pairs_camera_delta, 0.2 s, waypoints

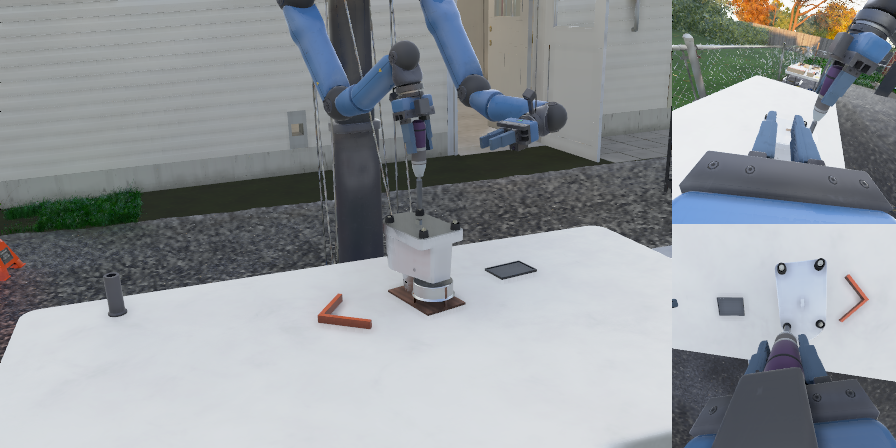R 207 -191 1700, 18 97 13, -83 22 -51, 41. L 377 -200 1687, -83 35 -43, -53 -23 82, 23. Base. Camera 1480, -6 -95 -31

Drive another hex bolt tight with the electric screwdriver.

R: position x=+0 y=+5 z=+1 rotation rx=+0.5 ry=-0.2 rz=+0.4 grip=-39 | L: position x=+0 y=+1 z=-1 rotation rx=+0.1 ry=+0.0 rz=+0.0 | base forward=+0 left=+0 turn_left=+0.0
